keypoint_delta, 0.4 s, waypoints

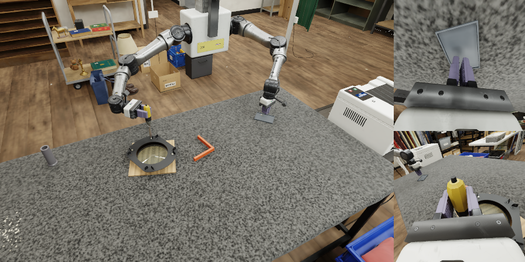R -246 729 1003, 95 6 -31, -31 -1 -95, 29. L 426 892 1245, 0 100 0, -74 0 -67, 7. Base. Camera 942, 0 65 76, 100 0 0

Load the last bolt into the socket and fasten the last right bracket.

R500505500490500472508501527 L500528499497500497504500503 B500500500
